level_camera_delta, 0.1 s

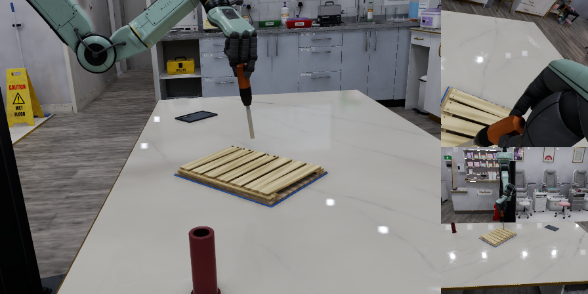R 47 174 1133, 1 100 1, 53 0 -85, 12, tips 20 35 148, 21 78 150, 9 54 76, -13 51 68. Base. Camera 445, -2 32 95, 100 5 0

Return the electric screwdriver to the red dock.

R499499500505500492488t501514496i502486496m500500500r500500501 B500500500
